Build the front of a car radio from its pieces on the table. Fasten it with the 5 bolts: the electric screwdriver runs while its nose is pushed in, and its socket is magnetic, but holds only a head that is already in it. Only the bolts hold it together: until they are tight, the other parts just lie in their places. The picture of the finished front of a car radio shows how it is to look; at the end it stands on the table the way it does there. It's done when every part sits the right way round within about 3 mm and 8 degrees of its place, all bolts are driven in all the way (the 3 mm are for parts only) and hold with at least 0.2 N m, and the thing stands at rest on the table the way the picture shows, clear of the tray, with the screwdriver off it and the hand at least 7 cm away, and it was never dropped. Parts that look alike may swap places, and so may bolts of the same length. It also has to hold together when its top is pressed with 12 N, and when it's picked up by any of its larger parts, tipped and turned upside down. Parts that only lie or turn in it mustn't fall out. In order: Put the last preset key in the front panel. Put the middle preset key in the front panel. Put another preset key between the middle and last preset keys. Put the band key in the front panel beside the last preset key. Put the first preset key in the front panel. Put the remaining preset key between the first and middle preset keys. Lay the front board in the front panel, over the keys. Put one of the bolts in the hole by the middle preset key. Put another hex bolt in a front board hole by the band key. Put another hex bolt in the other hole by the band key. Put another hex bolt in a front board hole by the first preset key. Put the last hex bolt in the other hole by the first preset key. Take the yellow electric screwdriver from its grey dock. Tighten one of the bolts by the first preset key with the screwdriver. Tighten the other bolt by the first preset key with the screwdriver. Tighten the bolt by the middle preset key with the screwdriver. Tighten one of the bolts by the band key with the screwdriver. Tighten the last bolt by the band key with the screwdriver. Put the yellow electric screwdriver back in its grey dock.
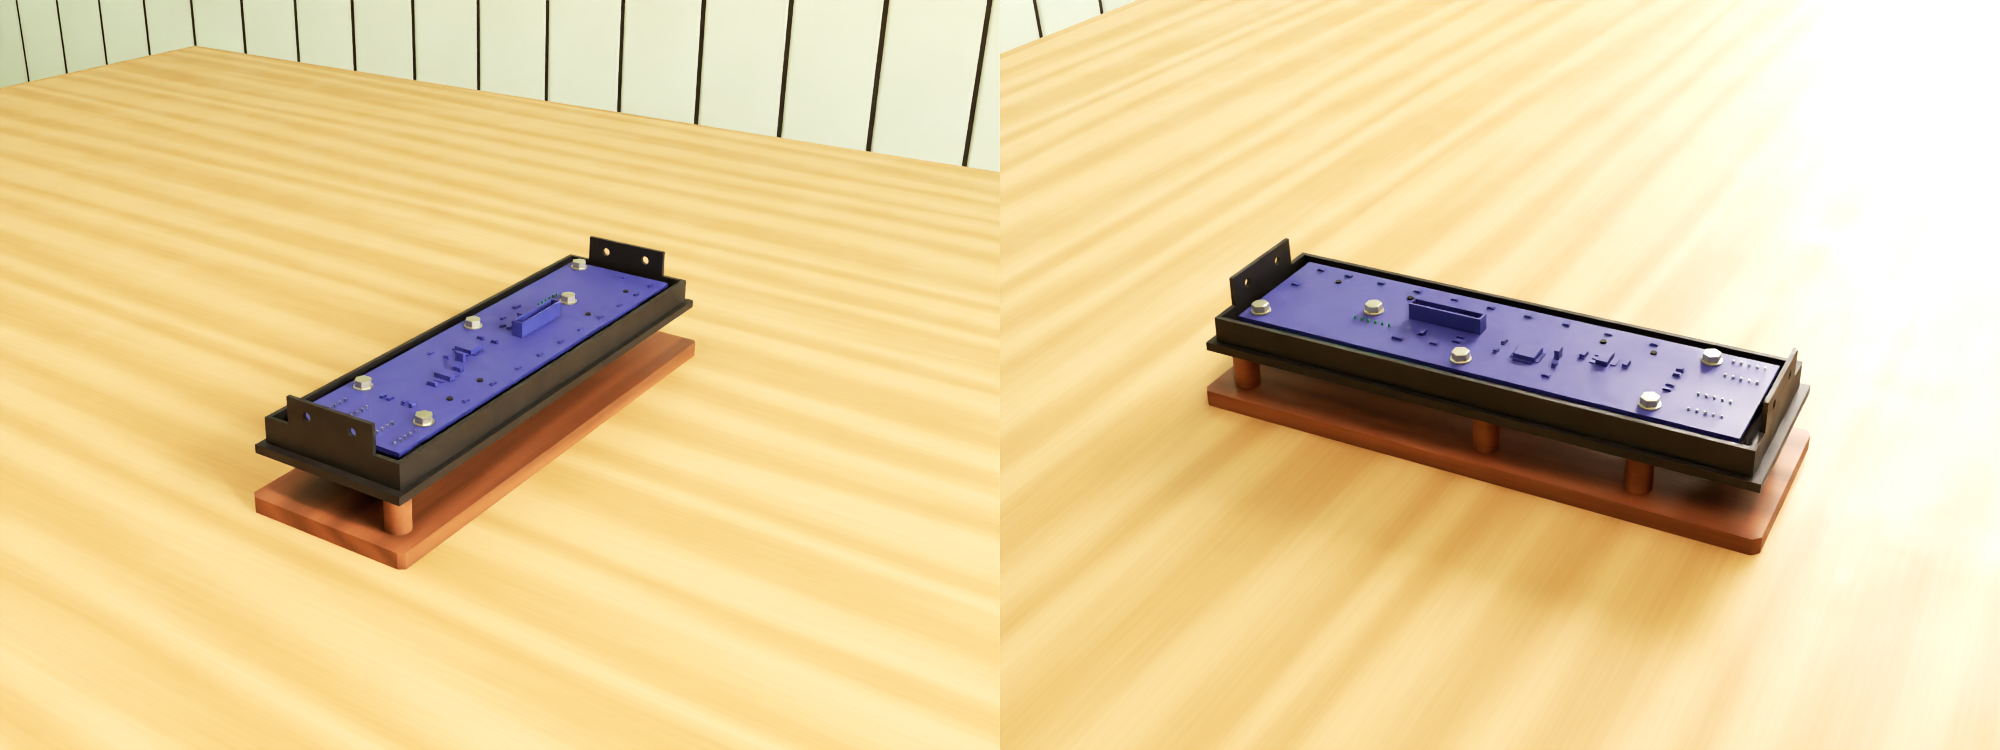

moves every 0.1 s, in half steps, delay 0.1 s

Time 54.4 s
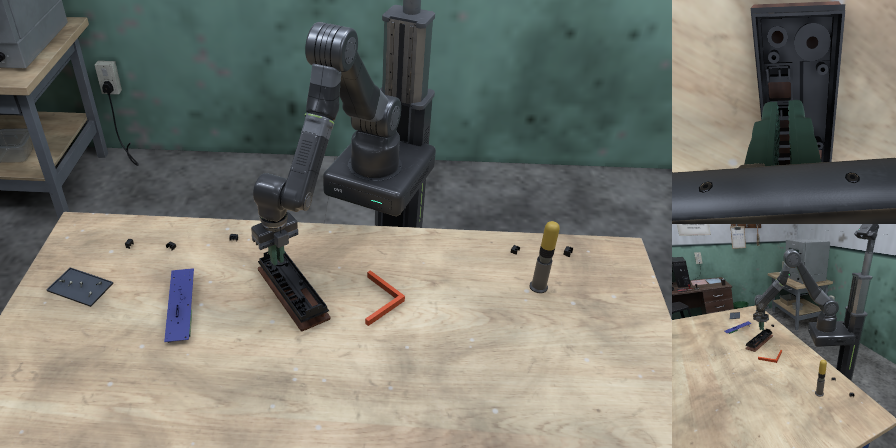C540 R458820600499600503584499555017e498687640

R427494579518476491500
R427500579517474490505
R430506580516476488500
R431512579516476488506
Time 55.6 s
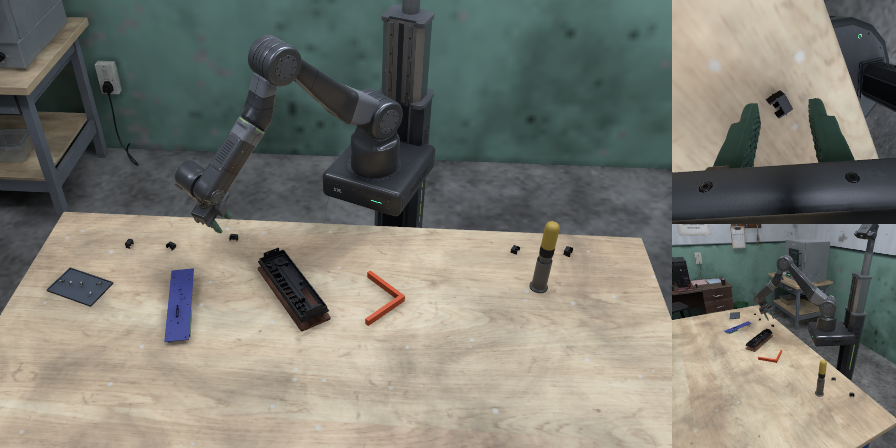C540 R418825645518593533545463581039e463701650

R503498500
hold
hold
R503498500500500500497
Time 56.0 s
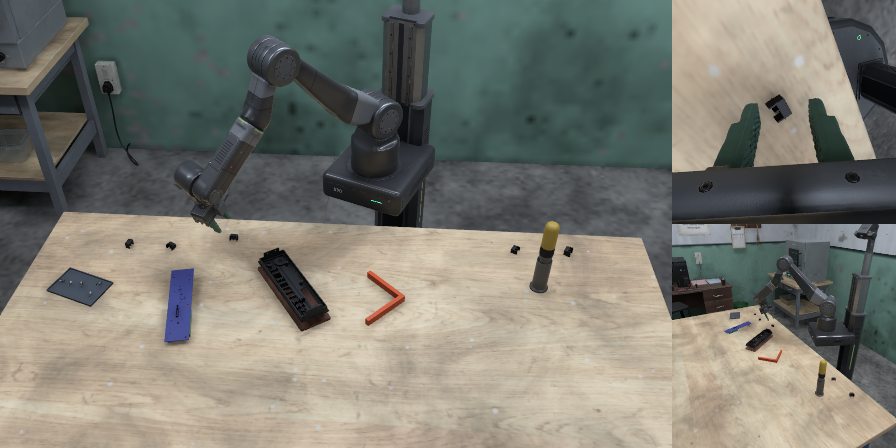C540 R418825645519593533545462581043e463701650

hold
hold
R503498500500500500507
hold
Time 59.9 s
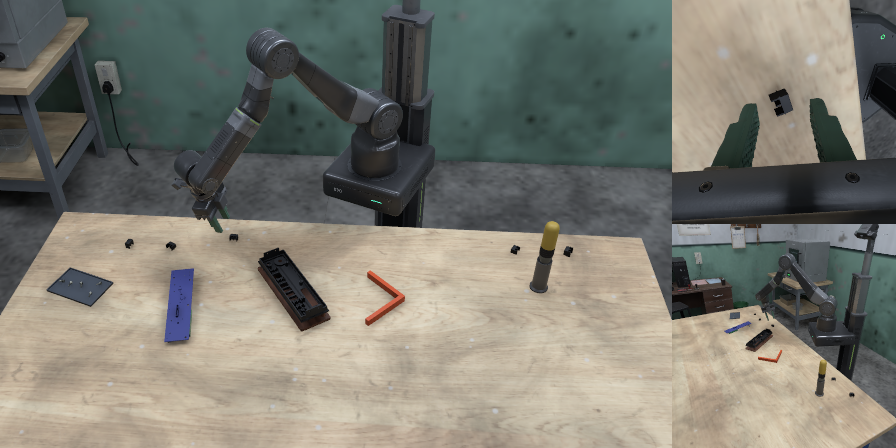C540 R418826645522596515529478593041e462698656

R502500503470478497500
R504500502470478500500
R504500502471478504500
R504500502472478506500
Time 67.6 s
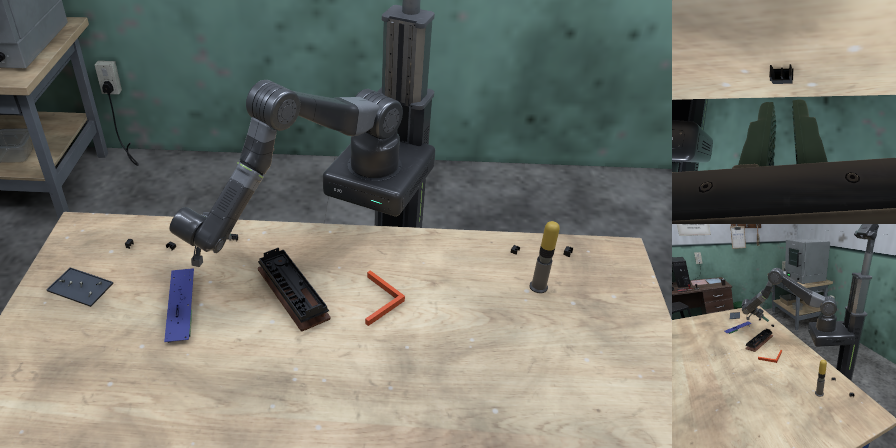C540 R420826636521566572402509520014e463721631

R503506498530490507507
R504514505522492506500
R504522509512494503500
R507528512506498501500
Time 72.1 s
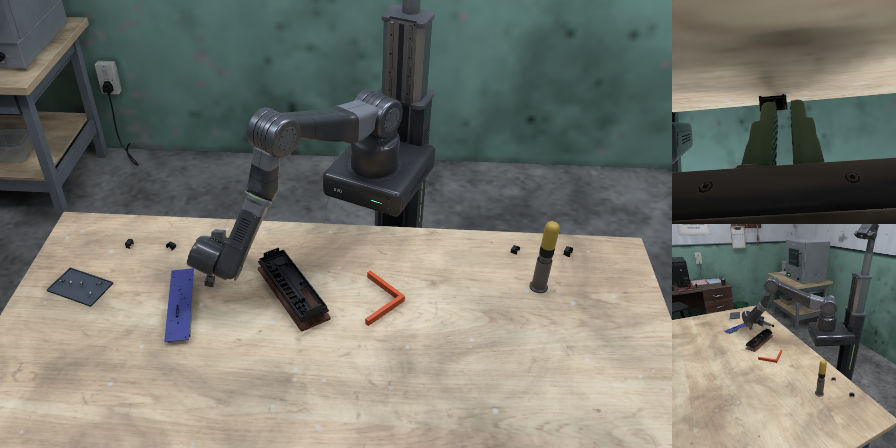C540 R421836641510550586401499512011e462736624

R504502515
R503500510
R504498505
R502498503
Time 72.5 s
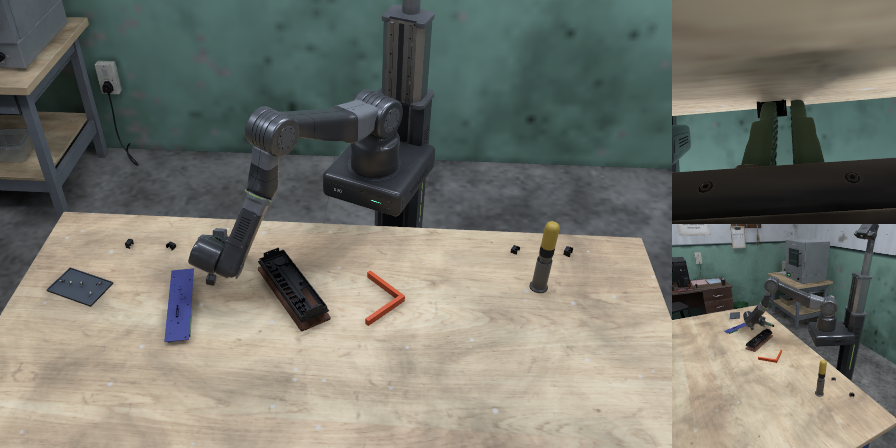C540 R421837643510550586401499512011e461735624

hold
R501498502500498500490
hold
R501498502500500500500
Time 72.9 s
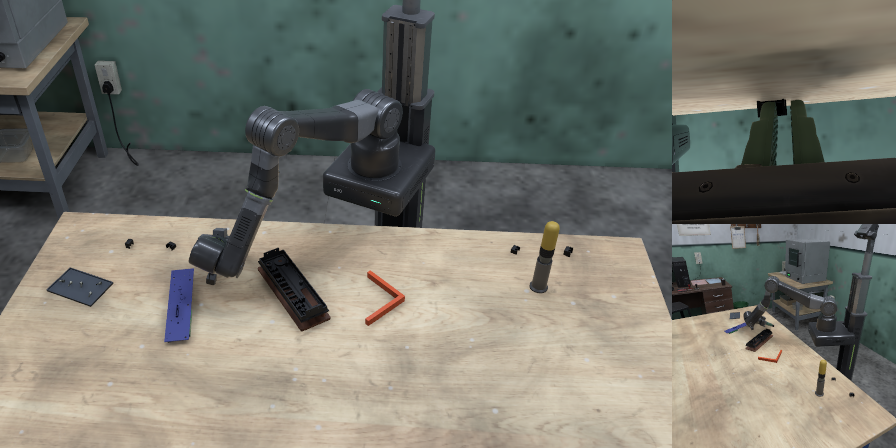C540 R421837644510550586401499512011e462735624

hold
hold
hold
hold
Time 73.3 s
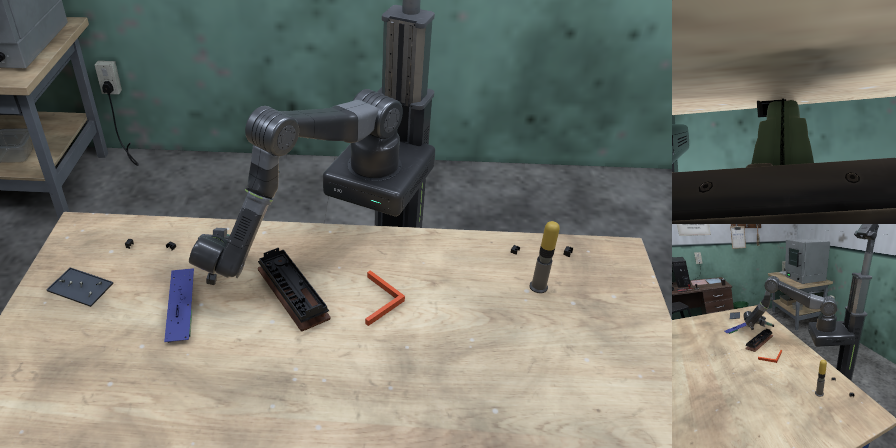C540 R421837644510550586401500512000e462735624

R503496500
R503494500
R501488502
R501482502
R501486502
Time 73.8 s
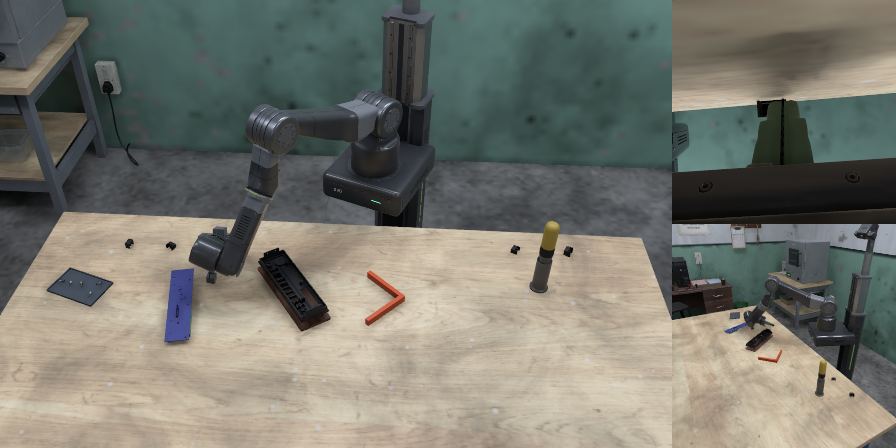C540 R421836644510549586401500512000e462734625

hold
hold
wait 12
R503496500
R503486500
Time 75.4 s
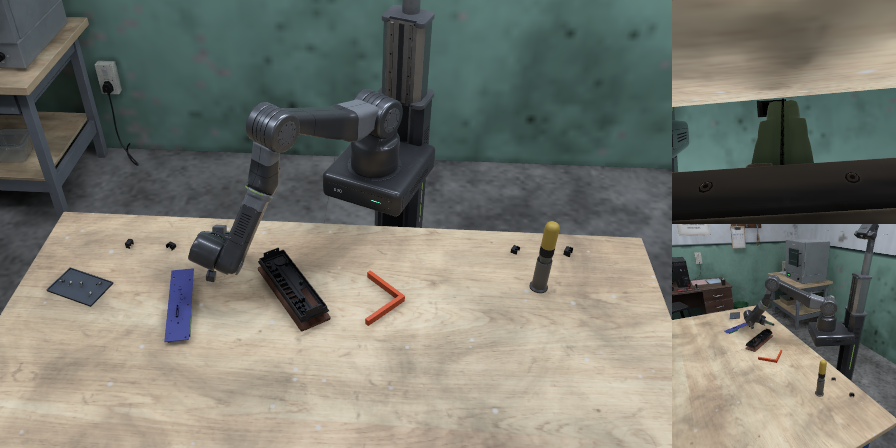C540 R421835644510550586401500512000e462733625

R503476500
R506464498499502506500
R510456493498504511500
R515462484498508521500
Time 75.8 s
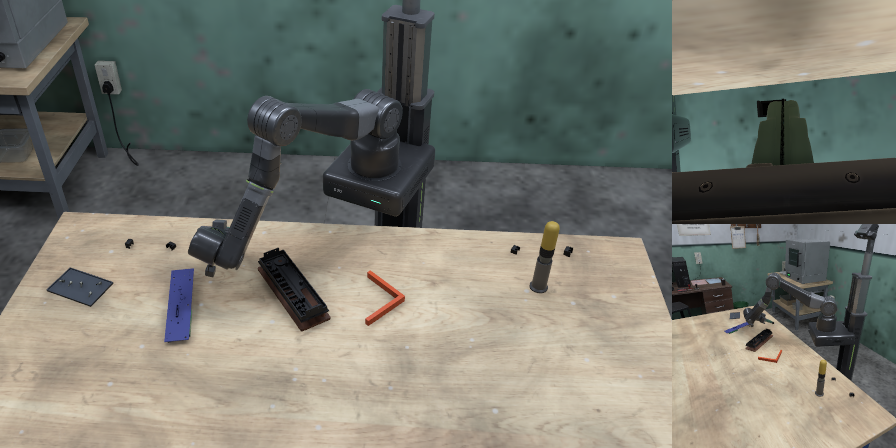C540 R422829643509550586401497513000e463729626

R519470476497512530500
R524476475496512535500
R526478475496514535500
R525480474493516535500
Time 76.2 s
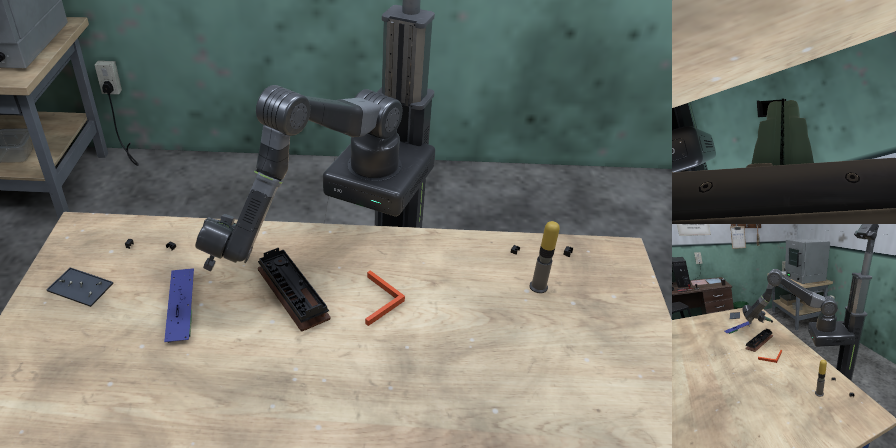C540 R426823638504554584405475521000e469721626

R524480472493516535500
R524480472492514533500
R522484473492516533500
R522484473492516533500
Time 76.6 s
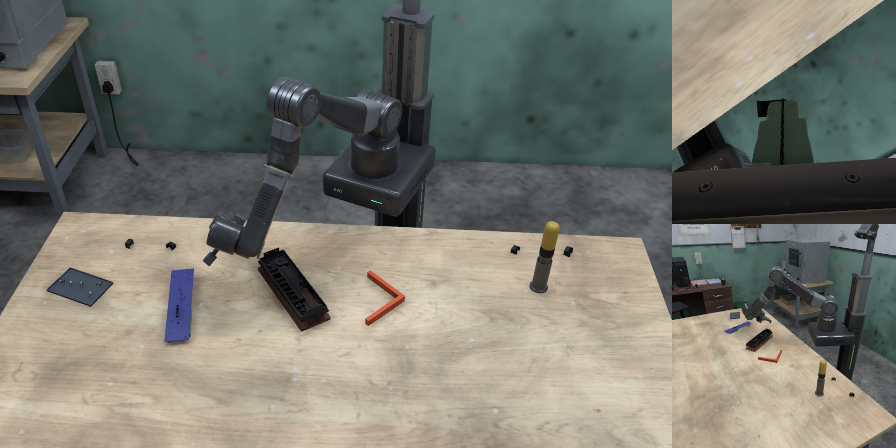C540 R431819632500558581418453533000e476716625

R524486475492518533500
R524486475490518533500
R522488473488518531500
R524488472488518531500
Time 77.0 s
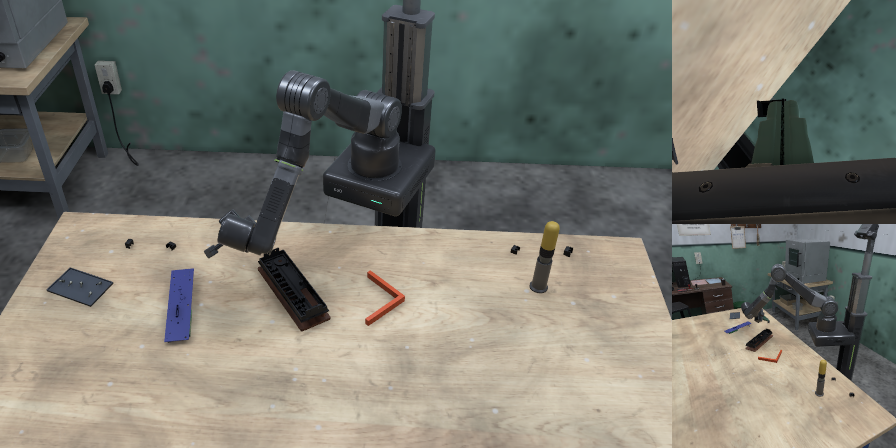C540 R436816626495563578437437547000e482711624

R521486472488518531500
R524486472488520531500
R525490474488520531500
R524492475487520530500
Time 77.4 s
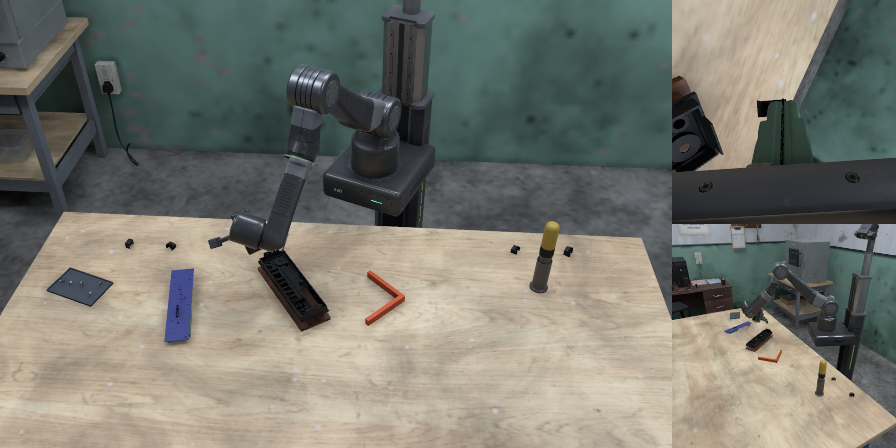C540 R441813620490567573461430560000e488707624

R521492474486522528500
R522492473486522528500
R524494475486522528500
R525494476488524527500
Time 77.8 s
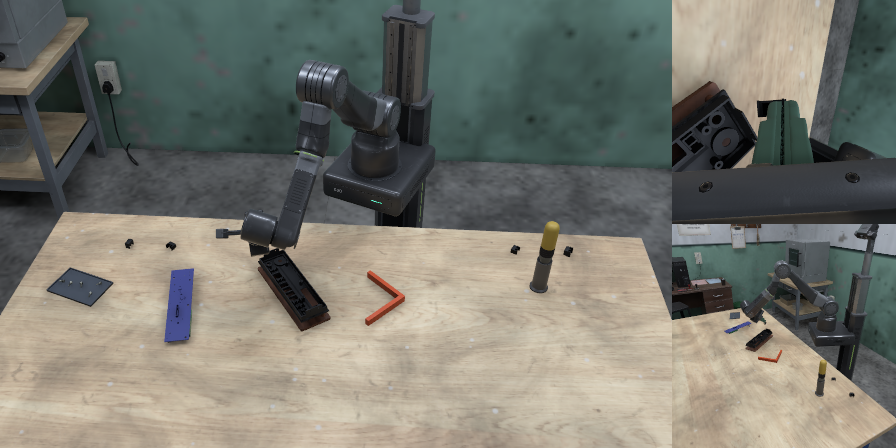C540 R446812614486572568488430571000e493704624

R525494474486524525500
R524496472485524526500
R524496475485524526500
R522498473484524525500
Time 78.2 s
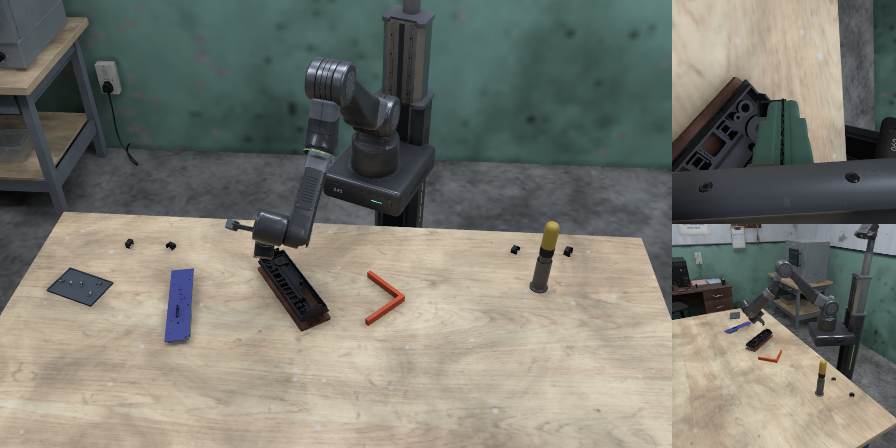C540 R451811608483575563515438577000e498702624

R521500472485524524500
R524500472485526524500
R524502472484526522500
R524502475484526522500
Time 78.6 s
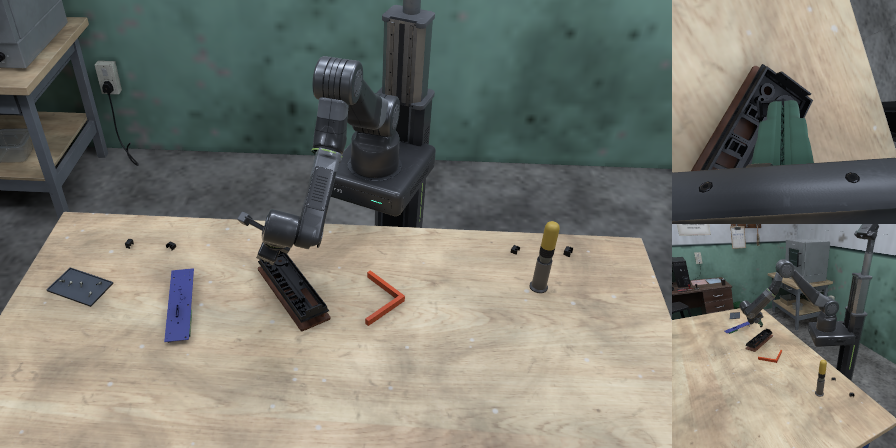C540 R456811601481579558540452578000e502701623

R522504476484528522500
R524504475484528522500
R525506474483528520500
R525506474484528519500
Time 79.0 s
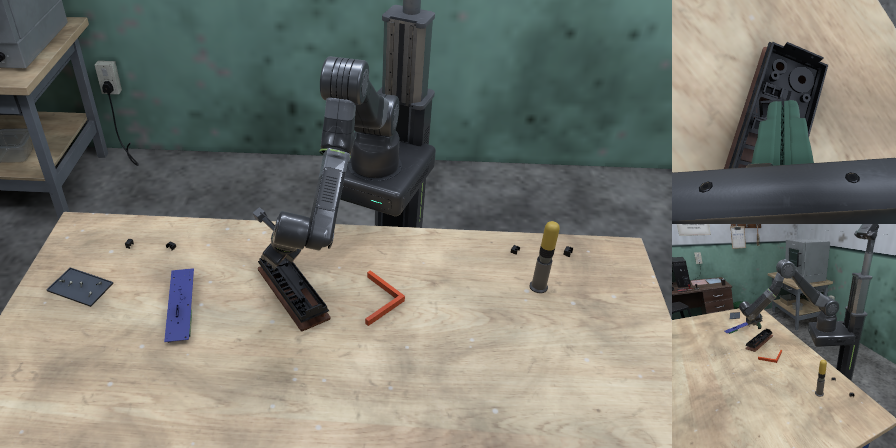C540 R461813595478582553563470572000e506700622

R522506473484528519500
R522506473483528518500
R522508476483528518500
R519514478486526515500
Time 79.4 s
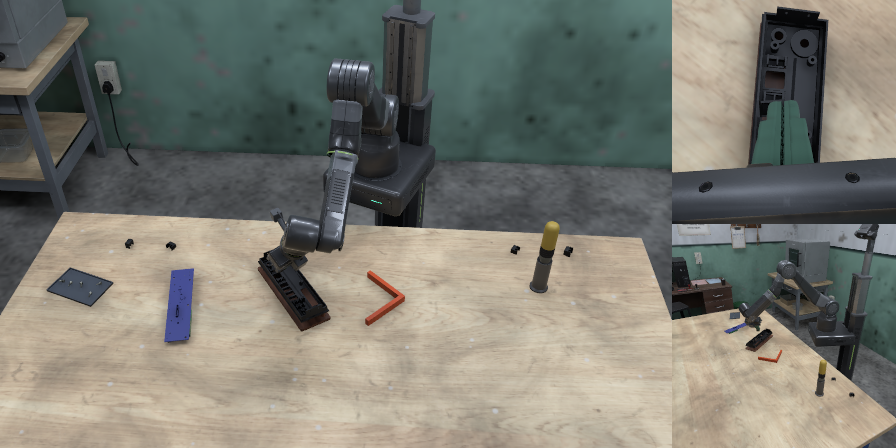C540 R466814589477585548580488559000e509701621

R515520484488520511500
R510528490493512508500
R505532496495506504500
R502528499
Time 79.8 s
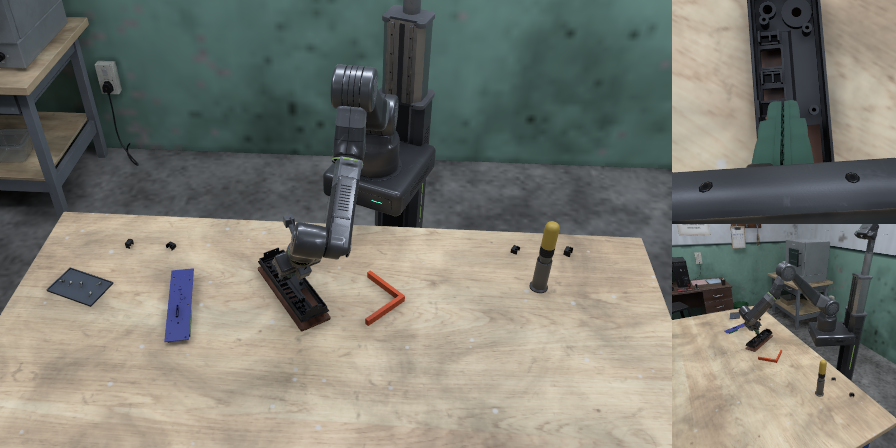C540 R469820586477586545588499548000e511703618

R501518502
hold
hold
R500498503
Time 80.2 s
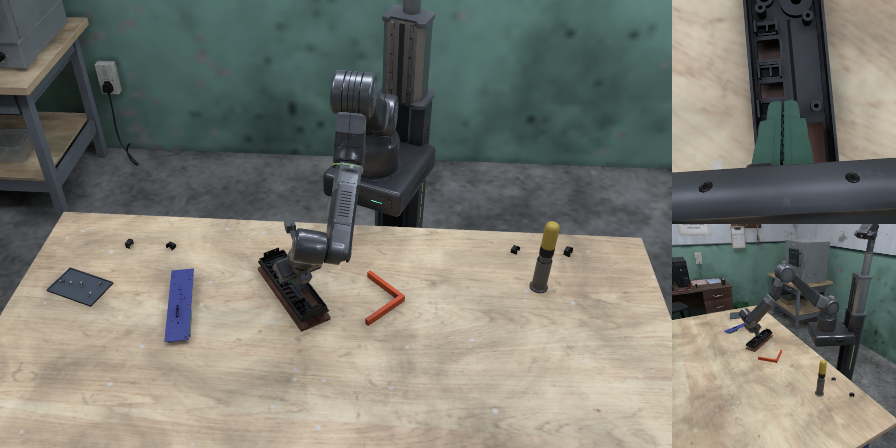C540 R469823585477587544588499548000e511706617

hold
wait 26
R500502503
R500506503
R498508501
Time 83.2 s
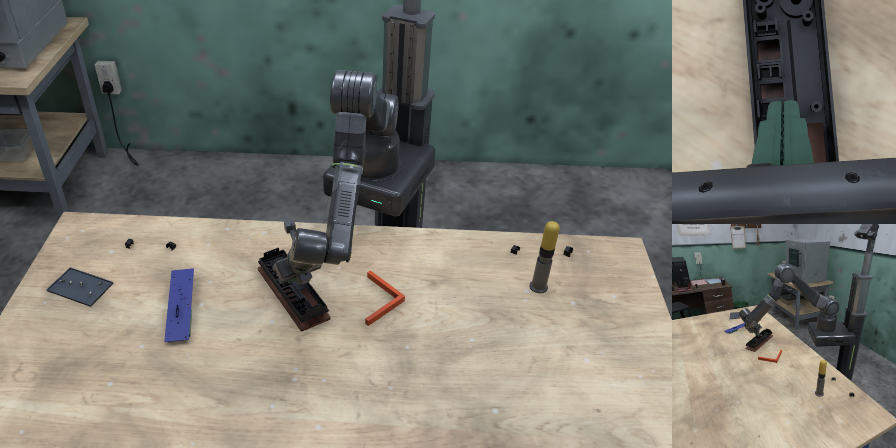C540 R469824586477587544588499548000e511706617

R500508500
R500508500
R500508500
R498508501
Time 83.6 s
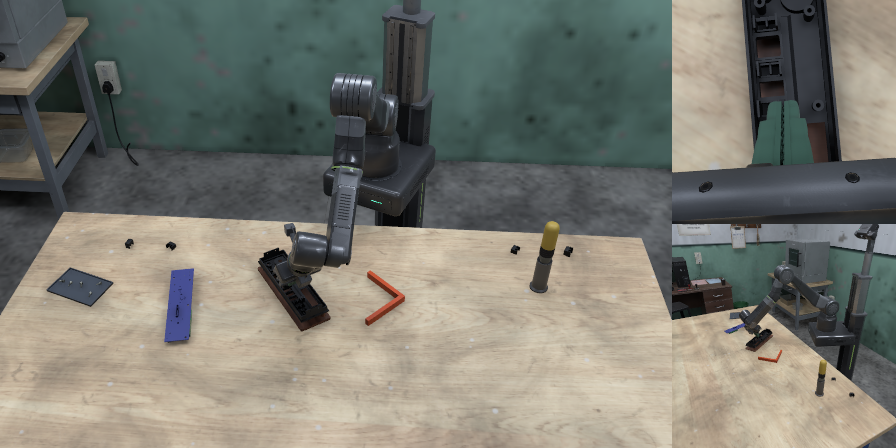C540 R469826585477587544588499548000e511707616

R500508503
R500506503
R500506503
R501506502
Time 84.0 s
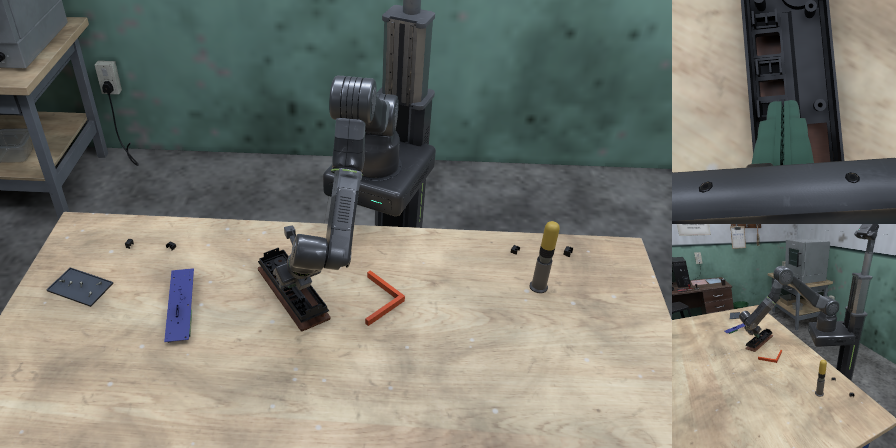C540 R469828585477587544588499548000e510708615

R501506502
R501506502
R500506503
R501506502
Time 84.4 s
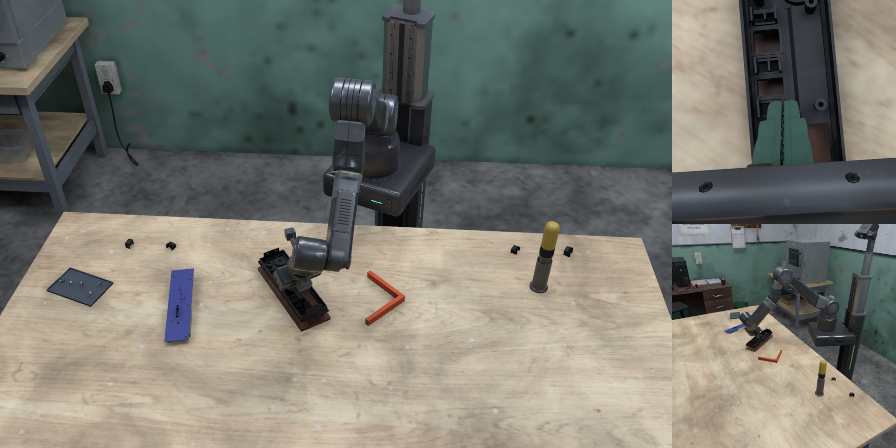C540 R469829585477587544588499548000e510709614

R500506500
R500504500
R498502501500500500500
hold
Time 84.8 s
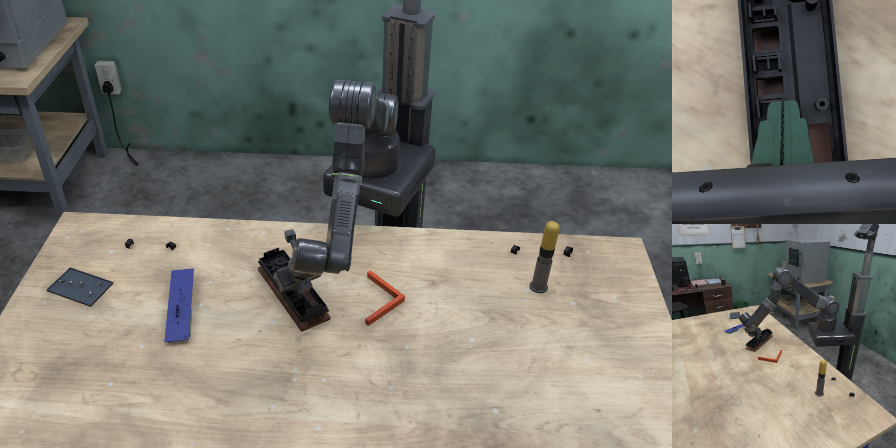C540 R469830585477586545588499548000e510710613

hold
R501500502
hold
hold
R500500500500500500514
R500500500500500500509
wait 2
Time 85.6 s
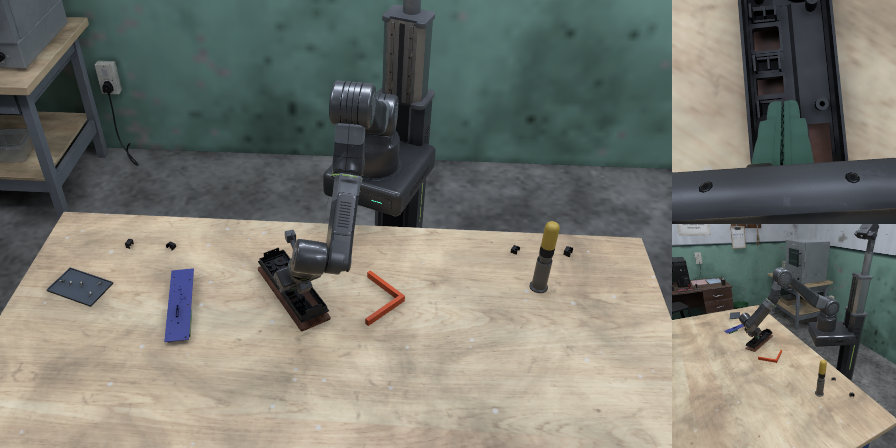C540 R469830585477586545588499548000e510711613

hold
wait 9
R500498503
hold
hold
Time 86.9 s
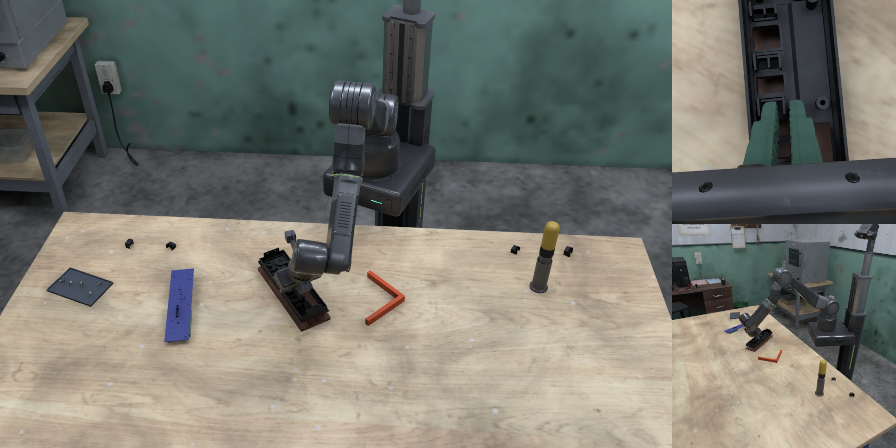C540 R469831585477586545588499548009e510711613

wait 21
R501490502
R502480503
R504464505
R509452508500498500500
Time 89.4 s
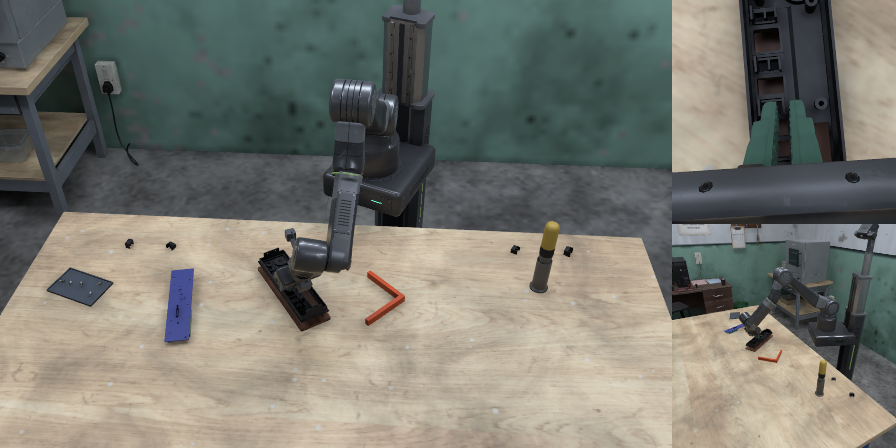C540 R469829585477586545588499548009e510709614

R528452514502490499500
R553458521502482496503
R576468531502476496500
R590476537502472496505
